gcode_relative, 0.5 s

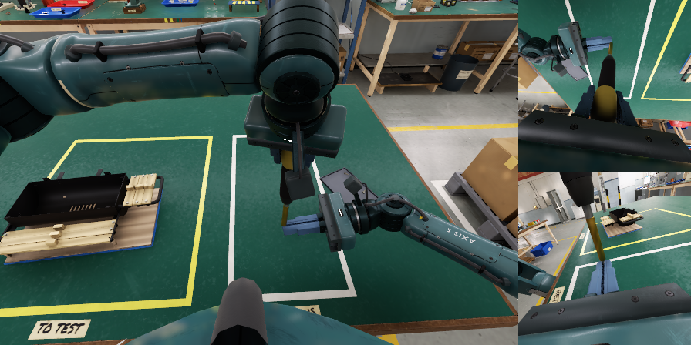R 393 -82 81, 1 98 -20, 100 -1 0, 2. L 401 -74 270, 42 -13 -90, 30 95 0, 35. Base. Camera 110 -5 532, 70 -4 -71, -6 -100 0

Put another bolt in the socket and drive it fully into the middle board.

T1 G91 G1 X0.0 Y0.0 Z0.0 A0.0 B0.0 C0.0 S0.0
T2 G91 G1 X-1.1 Y-1.7 Z-0.2 A-0.1 B-0.2 C-19.7 S0.1
